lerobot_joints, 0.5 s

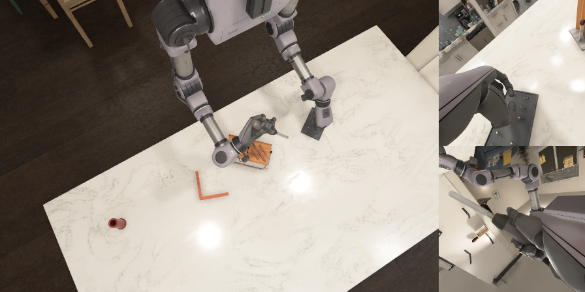R joints -6 0 88 -66 96 -23, 371 -45 417, 54 69 49, -80 60 4, 0, tips 63 97 79, 21 36 79, 5 30 64, -10 30 63, -28 42 73. L joints -14 0 92 17 -43 -22, 367 234 41, -2 -6 -100, -97 25 1, 1, tips 15 -35 109, 22 -58 110, 5 -44 74, -11 -40 66, -27 -38 60. Torso joints 630. Base. Camera 572 -395 1358, -25 14 -96, 51 86 0
{"right_j1.pos": -5.6, "right_j2.pos": -0.1, "right_j3.pos": 87.8, "right_j4.pos": -66.0, "right_j5.pos": 96.1, "right_j6.pos": -22.6, "right_grip.pos": 0, "right_thumb_x.pos": 63.0, "right_thumb_y.pos": 97.1, "right_thumb_z.pos": 78.5, "right_index_x.pos": 20.7, "right_index_y.pos": 36.0, "right_index_z.pos": 79.1, "right_middle_x.pos": 5.0, "right_middle_y.pos": 30.1, "right_middle_z.pos": 64.1, "right_ring_x.pos": -10.4, "right_ring_y.pos": 29.6, "right_ring_z.pos": 62.6, "right_little_x.pos": -27.7, "right_little_y.pos": 42.1, "right_little_z.pos": 72.7, "left_j1.pos": -14.4, "left_j2.pos": 0.5, "left_j3.pos": 91.5, "left_j4.pos": 17.2, "left_j5.pos": -43.3, "left_j6.pos": -22.1, "left_grip.pos": 1, "left_thumb_x.pos": 15.2, "left_thumb_y.pos": -34.9, "left_thumb_z.pos": 108.6, "left_index_x.pos": 21.8, "left_index_y.pos": -57.8, "left_index_z.pos": 109.6, "left_middle_x.pos": 5.0, "left_middle_y.pos": -43.8, "left_middle_z.pos": 74.3, "left_ring_x.pos": -11.3, "left_ring_y.pos": -39.7, "left_ring_z.pos": 65.7, "left_little_x.pos": -27.0, "left_little_y.pos": -37.5, "left_little_z.pos": 59.8, "t1.pos": 630.0, "forward.pos": 0.0, "left.pos": 0.0, "turn_left.pos": 0.0}

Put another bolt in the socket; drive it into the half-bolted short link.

{"right_j1.pos": -5.5, "right_j2.pos": -0.2, "right_j3.pos": 88.0, "right_j4.pos": -66.0, "right_j5.pos": 96.2, "right_j6.pos": -22.0, "right_grip.pos": 0, "right_thumb_x.pos": 64.9, "right_thumb_y.pos": 95.2, "right_thumb_z.pos": 80.2, "right_index_x.pos": 20.7, "right_index_y.pos": 35.2, "right_index_z.pos": 74.7, "right_middle_x.pos": 5.0, "right_middle_y.pos": 31.4, "right_middle_z.pos": 60.2, "right_ring_x.pos": -10.4, "right_ring_y.pos": 30.9, "right_ring_z.pos": 59.0, "right_little_x.pos": -28.0, "right_little_y.pos": 42.2, "right_little_z.pos": 71.3, "left_j1.pos": -14.5, "left_j2.pos": -0.1, "left_j3.pos": 87.6, "left_j4.pos": 14.2, "left_j5.pos": -37.7, "left_j6.pos": -23.2, "left_grip.pos": 1, "left_thumb_x.pos": 15.3, "left_thumb_y.pos": -34.8, "left_thumb_z.pos": 108.6, "left_index_x.pos": 21.7, "left_index_y.pos": -57.9, "left_index_z.pos": 109.6, "left_middle_x.pos": 5.0, "left_middle_y.pos": -43.8, "left_middle_z.pos": 74.4, "left_ring_x.pos": -11.5, "left_ring_y.pos": -40.2, "left_ring_z.pos": 65.3, "left_little_x.pos": -27.3, "left_little_y.pos": -37.5, "left_little_z.pos": 59.9, "t1.pos": 630.1, "forward.pos": 0.0, "left.pos": 0.0, "turn_left.pos": 0.0}
